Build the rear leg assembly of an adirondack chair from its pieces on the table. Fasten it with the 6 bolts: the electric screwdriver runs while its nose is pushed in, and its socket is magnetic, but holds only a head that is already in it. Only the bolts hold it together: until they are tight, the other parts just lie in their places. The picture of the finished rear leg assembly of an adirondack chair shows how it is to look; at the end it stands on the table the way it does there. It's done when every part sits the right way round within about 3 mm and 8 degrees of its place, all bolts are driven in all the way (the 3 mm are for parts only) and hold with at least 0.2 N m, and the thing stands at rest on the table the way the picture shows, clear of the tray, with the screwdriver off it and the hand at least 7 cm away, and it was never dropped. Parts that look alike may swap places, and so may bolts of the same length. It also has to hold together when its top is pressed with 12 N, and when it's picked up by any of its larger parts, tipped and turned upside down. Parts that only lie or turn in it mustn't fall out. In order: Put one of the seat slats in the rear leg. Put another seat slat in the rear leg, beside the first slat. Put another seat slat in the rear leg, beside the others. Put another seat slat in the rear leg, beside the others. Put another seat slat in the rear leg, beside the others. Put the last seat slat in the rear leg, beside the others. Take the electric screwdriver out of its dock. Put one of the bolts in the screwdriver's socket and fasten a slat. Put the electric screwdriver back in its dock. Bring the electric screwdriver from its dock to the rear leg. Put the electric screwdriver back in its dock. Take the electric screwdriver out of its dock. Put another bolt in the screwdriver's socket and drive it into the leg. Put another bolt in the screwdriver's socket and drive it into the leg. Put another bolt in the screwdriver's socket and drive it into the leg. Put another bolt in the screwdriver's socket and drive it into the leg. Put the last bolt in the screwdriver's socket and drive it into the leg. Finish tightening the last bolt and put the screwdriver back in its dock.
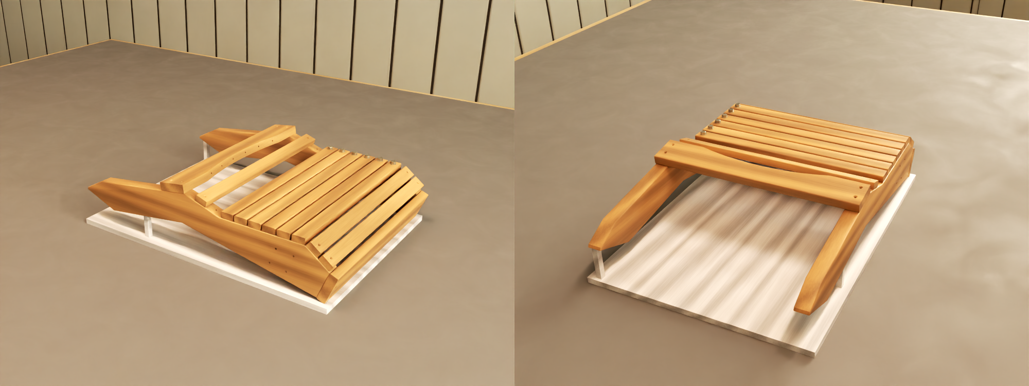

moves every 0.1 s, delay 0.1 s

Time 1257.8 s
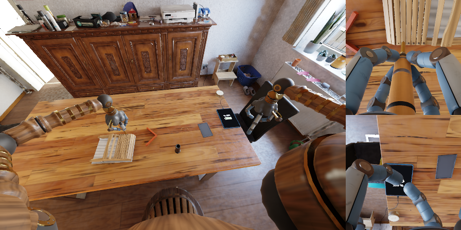C552 R639670377501600500419500559010t500485663i646500658m500514663r354500658e668582277 L403699376501600501433501426023t500521679i523500679m500479678r480501678e348599291

Lt502480488
Lt502480488
Lt502480488m500529482
Lt502480488
Lt502480488
Lt502480488
Lt502480488
Lt502480488r530499480
Lt502480488
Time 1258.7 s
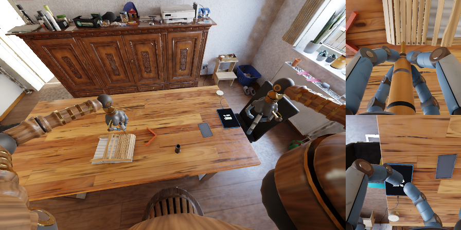C552 R639670377501600500419500559010t500485663i646500658m500514663r354500658e668582277 L403699376501600501433501426023t500521679i523500679m500479678r480500678e348599291

Lt502480488
Lt502480488i467500479
Lt502480488
Lt502480488
Lt502480488i466500478
Lt502480488
Lt502480488
Lt502480488i467500479
Lt502480488
Lt502480488
Lt502480488i466500478r530500480
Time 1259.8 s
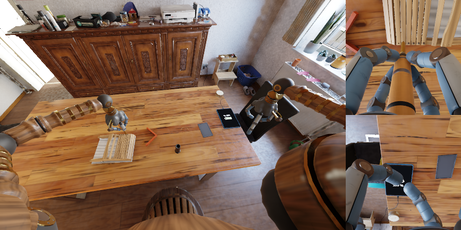C552 R639670377501600500419500559010t500485663i646500658m500514663r354500658e668582277 L403699376501600501433501426023t500521679i523500679m500478678r480500678e348599291

Lt502480488
Lt502480488
Lt502480488i467500479
Lt502480488m500529481
Lt502480488
L501499500t502480488i466500478
L503499501t502480488
L505500503t502480488
L506500505t502480488i467500479
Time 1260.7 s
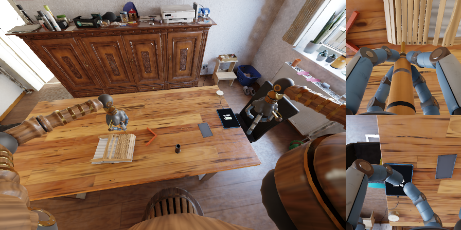C552 R639670377501600500419500559010t500485663i646500658m500514663r354500658e668582277 L404699377501600501433501426023t500521679i523500679m500478678r480500678e348599292

L506501505t502480488
L505502503t502480488
L503503501t502480488i466500478
L501503499t502480488e502500504
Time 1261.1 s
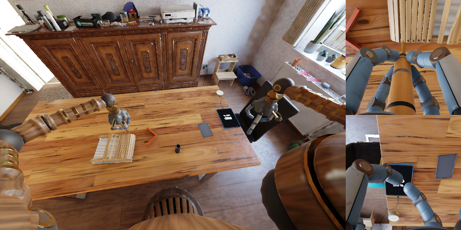C552 R639670377501600500419500559010t500485663i646500658m500514663r354500658e668582277 L406700379501600501433501426023t500521679i523500679m500478678r480500678e350600294

L499502498t502480488
L499501499t502480488i467500479
L499501499t502480488
L500502498t502480488
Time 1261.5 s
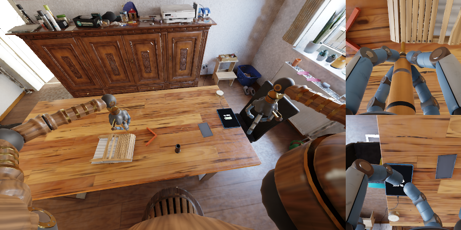C552 R639670377501600500419500559010t500485663i646500658m500514663r354500658e668582277 L407701379501600501433501426023t500521679i523500679m500478678r480500678e351600295

Lt502480488
Lt502480488i466500478
Lt502480488
Lt502480488i467500479
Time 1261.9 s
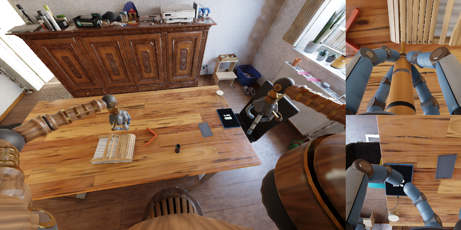C552 R639670377501600500419500559010t500485663i646500658m500514663r354500658e668582277 L407702379501600501433501426023t500521679i523500679m500478678r480500678e351601295

Lt502480488
Lt502480487
L499499499t502480488
L499500499t502480488
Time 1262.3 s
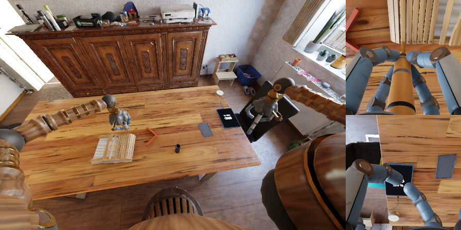C552 R639670377501600500419500559010t500485663i646500658m500514663r354500658e668582277 L407702379501600501433501426023t500521678i523500679m500478678r480500678e351601295

L499501499t502480488
L499501499t502480488
L499501499t502480488
L499501499t502480488
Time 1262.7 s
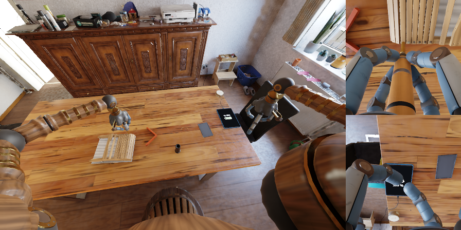C552 R639670377501600500419500559010t500485663i646500658m500514663r354500658e668582277 L407703379501600501433501426023t500521678i523500679m500478678r480500678e351601295

L499501499t502480488
Lt502480488
Lt502480488
Lt502480488
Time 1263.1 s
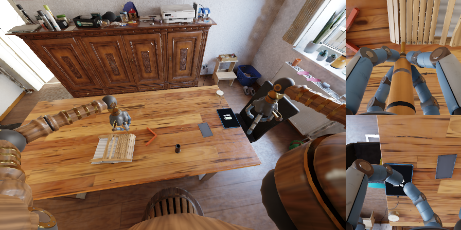C552 R639670377501600500419500559010t500485663i646500658m500514663r354500658e668582277 L407704379501600501433501426023t500521678i523500679m500478678r480500678e351602295

Lt502480488
Lt502480488
Lt502480488
Lt502480488
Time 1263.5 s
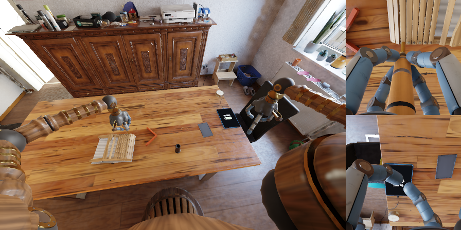C552 R639670377501600500419500559010t500485663i646500658m500514663r354500658e668582277 L407704379501600501433501426023t500521678i523500679m500478678r480500678e351602295

Lt502480488
L499500499t502480488
Lt502480488
Lt502480488
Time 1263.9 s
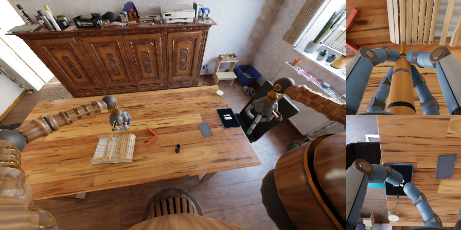C552 R639670377501600500419500559010t500485663i646500658m500514663r354500658e668582277 L406704379501600501433501426023t500521678i523500679m500478678r480500678e351602295

Lt502480488
Lt502480488
Lt502480488
Lt502480488
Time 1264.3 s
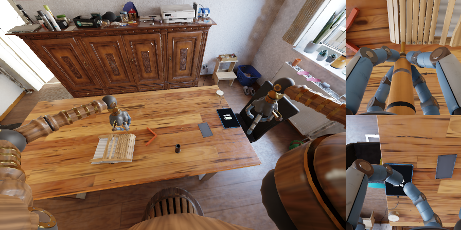C552 R639670377501600500419500559010t500485663i646500658m500514663r354500658e668582277 L406704379501600501433501426023t500521678i523500679m500478678r480500678e351602295

Lt502480488
Lt502480488
Lt502480488
Lt502480488i467499479
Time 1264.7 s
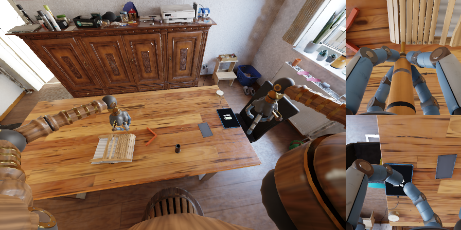C552 R639670377501600500419500559010t500485663i646500658m500514663r354500658e668582277 L406704379501600501433501426023t500521678i523500679m500478678r480500678e351602295

Lt502480488
Lt502480488
Lt502480488
Lt502480488
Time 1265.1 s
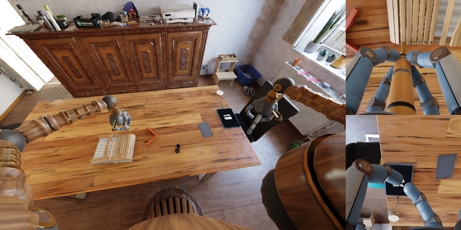C552 R639670377501600500419500559010t500485663i646500658m500514663r354500658e668582277 L406704379501600501433501426023t500521678i523500679m500478678r480500678e351602295

Lt502480488
Lt502480488
Lt502480488
Lt502480488
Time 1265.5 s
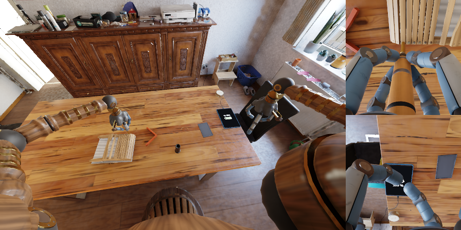C552 R639670377501600500419500559010t500485663i646500658m500514663r354500658e668582277 L406704379501600501433501426023t500521678i523500679m500478678r480500678e351602295

Lt502480488
Lt502480488
Lt502480488
L500500499t502480488
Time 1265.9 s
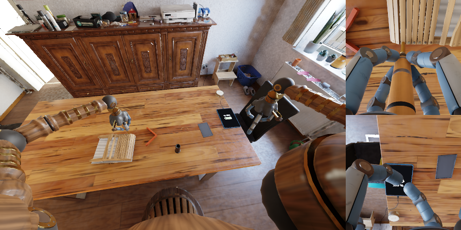C552 R639670377501600500419500559010t500485663i646500658m500514663r354500658e668582277 L406704379501600501433501426023t500521678i523500679m500478678r480500678e351602295

L501500499t502480488
L502500499t502480488
Lt502480488i466500478
Lt502480488
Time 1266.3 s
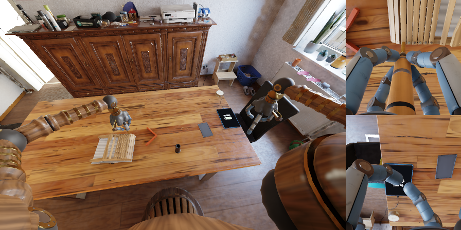C552 R639670377501600500419500559010t500485663i646500658m500514663r354500658e668582277 L407704379501600501433501426023t500521678i523500679m500479678r480500678e352602295

Lt502480488
L499500498t502480488
L498500498t502480488i467500478
Lt502480488
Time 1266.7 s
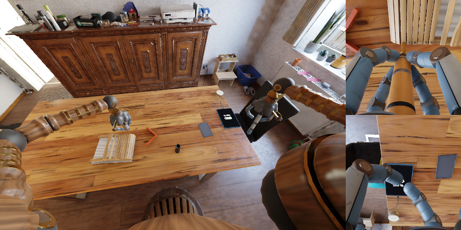C552 R639670377501600500419500559010t500485663i646500658m500514663r354500658e668582277 L407704379501600501433501426023t500521678i523500679m500479678r480500678e352602295

Lt502480488
L500500499t502480488
Lt502480488
Lt502480488r530499480
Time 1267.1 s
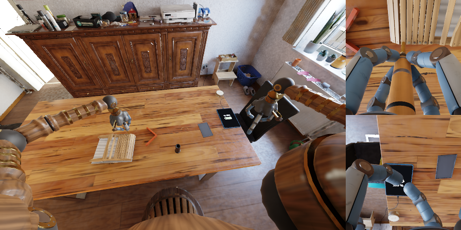C552 R639670377501600500419500559010t500485663i646500658m500514663r354500658e668582277 L407704379501600501433501426023t500521678i523500679m500479678r480500678e352602295

Lt502480488
Lt502480488
Lt502480488
Lt502480488
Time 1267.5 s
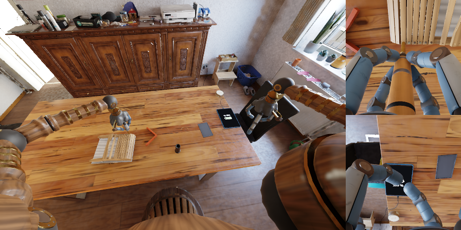C552 R639670377501600500419500559010t500485663i646500658m500514663r354500658e668582277 L407704379501600501433501426023t500521678i523500679m500479678r480500678e352602295

Lt502480488
Lt502480488
Lt502480488
Lt502480488
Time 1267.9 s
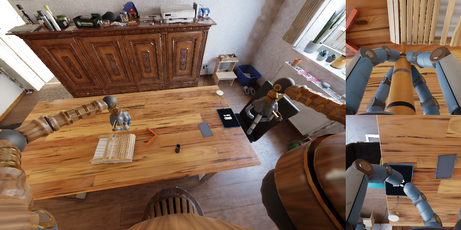C552 R639670377501600500419500559010t500485663i646500658m500514663r354500658e668582277 L407704379501600501433501426023t500521678i523500679m500479678r480500678e352602295

Lt502480488
Lt502480488
Lt502480488
Lt502480488
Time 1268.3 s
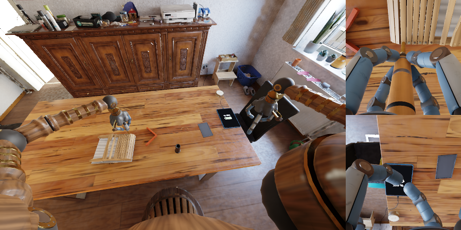C552 R639670377501600500419500559010t500485663i646500658m500514663r354500658e668582277 L407704379501600501433501426023t500521678i523500679m500479678r480500678e352602295

Lt502480488i467500479
Lt502480488
Lt502480488
Lt502480488
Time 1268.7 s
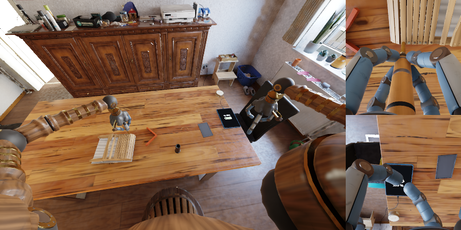C552 R639670377501600500419500559010t500485663i646500658m500514663r354500658e668582277 L407704379501600501433501426023t500521678i523500679m500479678r480500678e352602295

L499499499t502480488
L499497499t502480488
L499496499t502480488
L500496499t502480489
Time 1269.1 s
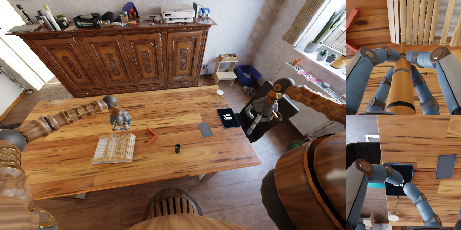C552 R639670377501600500419500559010t500485663i646500658m500514663r354500658e668582277 L407703379501600501433501426023t500521678i523500679m500478678r480500678e352602295

Lt502480488
L500499499t502480488
L500501499t502480488
Lt502480488i467499479
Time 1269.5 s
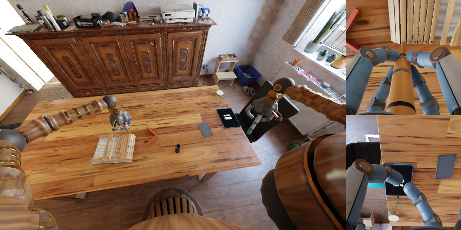C552 R639670377501600500419500559010t500485663i646500658m500514663r354500658e668582277 L407703379501600501433501426023t500521678i523500679m500479678r480500678e351601295

L499500499t502480488
Lt502480488
Lt502480488
Lt502480488
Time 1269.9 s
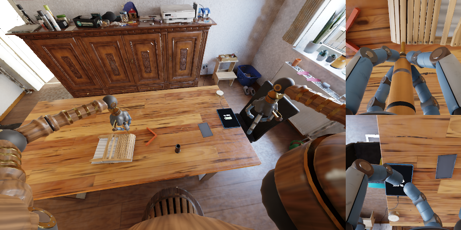C552 R639670377501600500419500559010t500485663i646500658m500514663r354500658e668582277 L407703379501600501433501426023t500521678i523500679m500478678r480500678e352602295

Lt502480488
Lt502480488
Lt502480488
Lt502480488
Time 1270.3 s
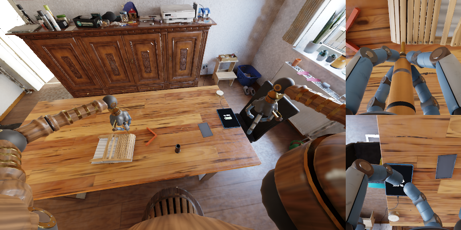C552 R639670377501600500419500559010t500485663i646500658m500514663r354500658e668582277 L407703379501600501433501426023t500521678i523500679m500478678r480500678e352602295

Lt502480488
Lt502480488
Lt502480488
Lt502480488
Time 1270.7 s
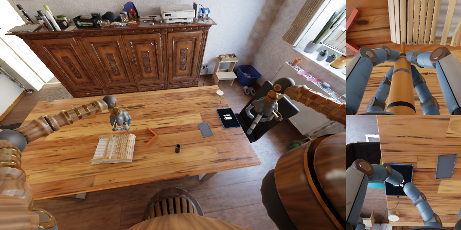C552 R639670377501600500419500559010t500485663i646500658m500514663r354500658e668582277 L407703379501600501433501426023t500521678i523500679m500478678r480500678e352602295

Lt502480488
Lt502480488
Lt502480488
Lt502480488
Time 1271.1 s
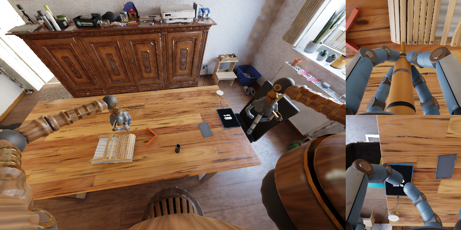C552 R639670377501600500419500559010t500485663i646500658m500514663r354500658e668582277 L407703379501600501433501426023t500521678i523500679m500478678r480500678e352602295

Lt502480488
Lt502480488
Lt502480488
Lt502480488
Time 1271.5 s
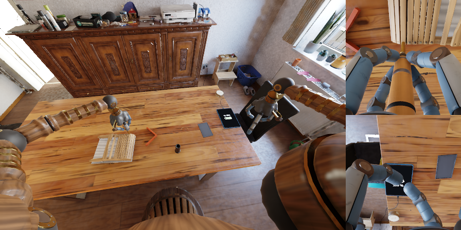C552 R639670377501600500419500559010t500485663i646500658m500514663r354500658e668582277 L407703379501600501433501426023t500521678i523500679m500478678r480500678e352602295

Lt502480488
Lt502480488
Lt502480488
Lt502480488
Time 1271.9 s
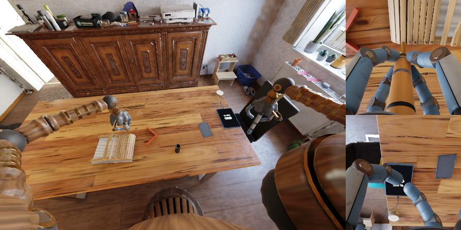C552 R639670377501600500419500559010t500485663i646500658m500514663r354500658e668582277 L407703379501600501433501426023t500521678i523500679m500478678r480500678e352602295

Lt502480488
Lt502480488
L499500499t502480488
Lt502480488
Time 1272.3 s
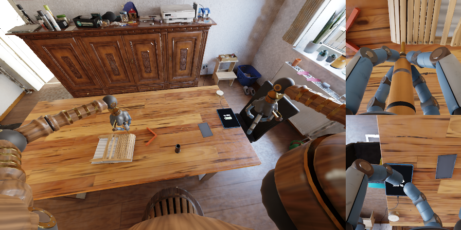C552 R639670377501600500419500559010t500485663i646500658m500514663r354500658e668582277 L407703379501600501433501426023t500521678i523500679m500478678r480500678e352602295

L498500499t502480489i468499480
L497500499t502480489
L497500498t502480488i467499479
Lt502480488
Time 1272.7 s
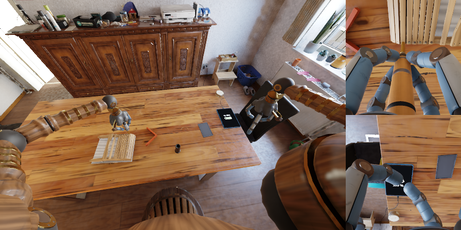C552 R639670377501600500419500559010t500485663i646500658m500514663r354500658e668582277 L407703379502600501433502426023t500521679i523500679m500478678r480500678e351602295

Lt502480488
Lt502480488
Lt502480488
L500500499t502480488
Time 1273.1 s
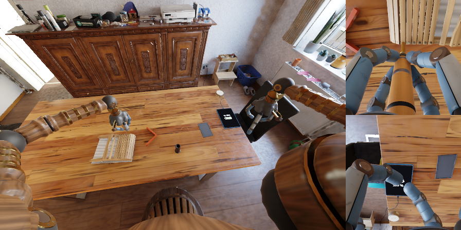C552 R639670377501600500419500559010t500485663i646500658m500514663r354500658e668582277 L406704379501600501433502426023t500521679i523500679m500478678r480500678e351602295

Lt502480488
L500500499t502480488
Lt502480488
Lt502480488
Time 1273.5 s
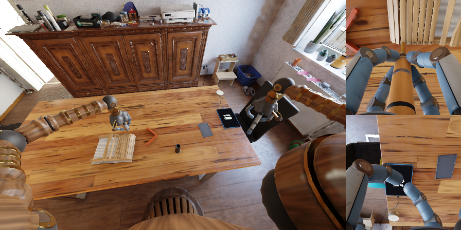C552 R639670377501600500419500559010t500485663i646500658m500514663r354500658e668582277 L407704379501600501433501426023t500521679i523500679m500478678r480500678e351602295

Lt502480488
Lt502480488
Lt502480488r530500481
Lt502480488
